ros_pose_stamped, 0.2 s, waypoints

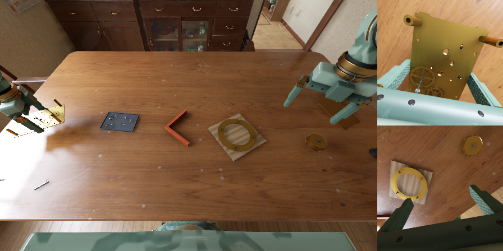R 436 -341 222, 0 0 -100, -51 -86 0, 110. L 521 589 71, 0 0 -100, 90 43 -1, 107. Base. Head 0 55. Camera 168 2 533, 57 0 -82, 0 -100 0
right_pose: {position: {x: 0.4365, y: -0.3411, z: 0.2222}, orientation: {x: 0.965, y: -0.264, z: -0.002, w: 0.001}}
right_gripper: {position: 0.1100}
left_pose: {position: {x: 0.5211, y: 0.5885, z: 0.0711}, orientation: {x: -0.536, y: -0.844, z: 0.003, w: 0.001}}
left_gripper: {position: 0.1070}
base: {forward: 0.0000, left: 0.0000, turn_left: 0.000}
head: {pan: -0.001, tilt: 0.960}

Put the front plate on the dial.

right_pose: {position: {x: 0.4361, y: -0.3426, z: 0.2217}, orientation: {x: 0.964, y: -0.267, z: -0.003, w: -0.004}}
left_pose: {position: {x: 0.5210, y: 0.5869, z: 0.0736}, orientation: {x: -0.539, y: -0.842, z: 0.002, w: 0.000}}
left_gripper: {position: 0.0969}
base: {forward: 0.0029, left: -0.0611, turn_left: 0.002}
